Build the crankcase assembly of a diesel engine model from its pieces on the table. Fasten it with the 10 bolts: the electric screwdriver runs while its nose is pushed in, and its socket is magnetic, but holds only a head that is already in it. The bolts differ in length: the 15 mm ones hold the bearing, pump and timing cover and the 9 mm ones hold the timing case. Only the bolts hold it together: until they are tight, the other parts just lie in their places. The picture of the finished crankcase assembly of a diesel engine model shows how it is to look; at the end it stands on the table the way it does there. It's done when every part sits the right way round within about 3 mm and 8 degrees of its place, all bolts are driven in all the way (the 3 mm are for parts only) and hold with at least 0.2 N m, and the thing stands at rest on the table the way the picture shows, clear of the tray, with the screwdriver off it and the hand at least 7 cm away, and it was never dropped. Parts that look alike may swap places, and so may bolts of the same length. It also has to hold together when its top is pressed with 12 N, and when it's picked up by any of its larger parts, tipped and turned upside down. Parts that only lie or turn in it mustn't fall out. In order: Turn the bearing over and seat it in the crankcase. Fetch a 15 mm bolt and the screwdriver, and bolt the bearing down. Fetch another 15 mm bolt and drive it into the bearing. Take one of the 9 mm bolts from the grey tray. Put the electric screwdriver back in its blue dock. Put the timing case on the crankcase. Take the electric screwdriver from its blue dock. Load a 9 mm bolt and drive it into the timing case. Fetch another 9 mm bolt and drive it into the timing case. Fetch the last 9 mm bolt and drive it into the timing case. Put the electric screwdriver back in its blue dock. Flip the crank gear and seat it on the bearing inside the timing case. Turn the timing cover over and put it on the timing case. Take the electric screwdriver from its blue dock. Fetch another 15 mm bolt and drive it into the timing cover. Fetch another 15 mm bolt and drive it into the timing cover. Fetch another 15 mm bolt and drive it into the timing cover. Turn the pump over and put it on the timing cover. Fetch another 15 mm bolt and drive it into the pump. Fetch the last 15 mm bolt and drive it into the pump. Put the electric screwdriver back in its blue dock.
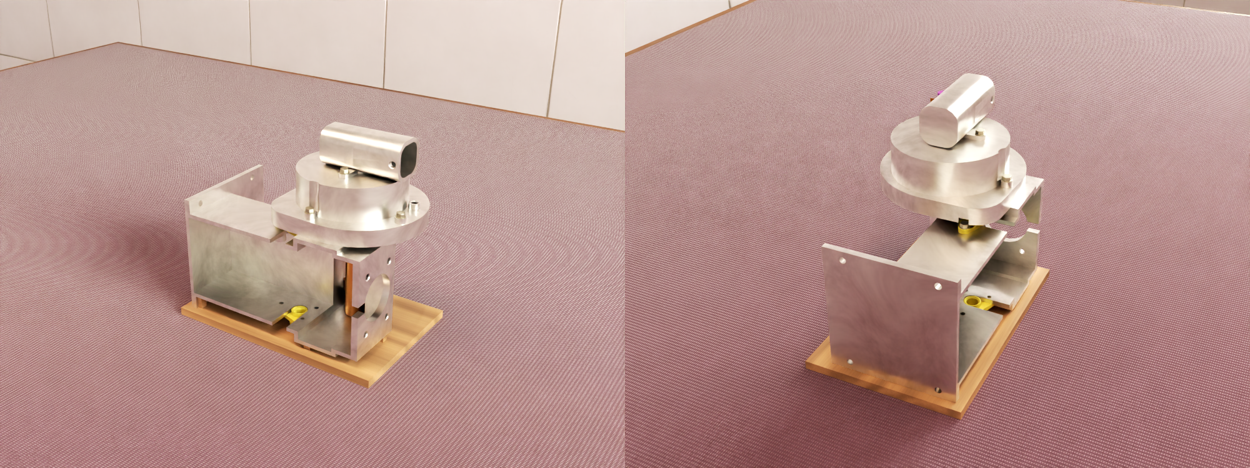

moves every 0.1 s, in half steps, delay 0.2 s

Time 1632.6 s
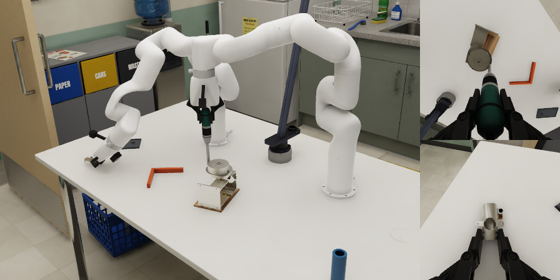C525 R368734710438571535549501587026e462616726 L488666651499600499400499507033e595600643

L500504500
L502500499500496500500
L502500499501492502500
L502500499500490500500
L500500500500492500500
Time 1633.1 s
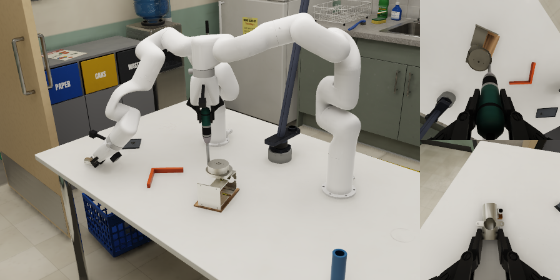C525 R368734710438571535549501587026e462616726 L488665651499600499400499506033e595599643

L500500500500494500500
hold
hold
hold
hold
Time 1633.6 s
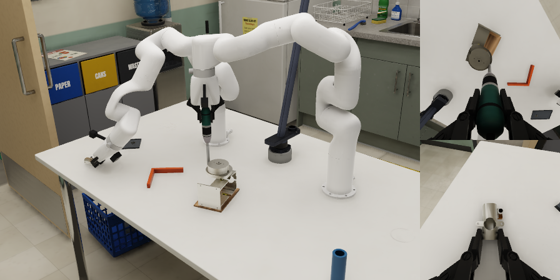C525 R368734710438571535549501587026e462616726 L489665651499600499400499500033e595599643

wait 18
L500500503
L498498504
L497498505
hold
L498496501
L498494501
L498492501
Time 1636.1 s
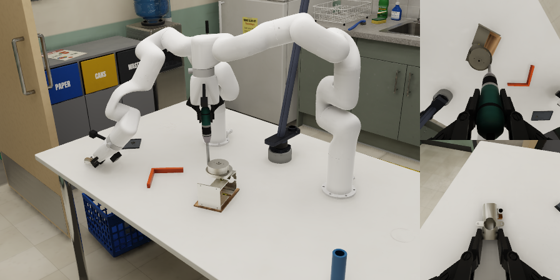C525 R368734710438571535549501587026e462616726 L488665652499600498400499500033e595600642

L498490501
hold
L498492501
hold
hold
hold
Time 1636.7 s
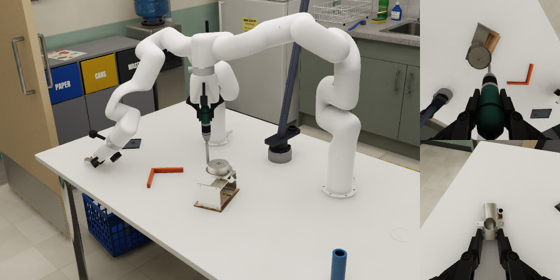C525 R368734710438571535549501587026e462616726 L488664652499600499400499500033e595600642

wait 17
L500496500
L498492501
L497480503
L498466501
L500462500
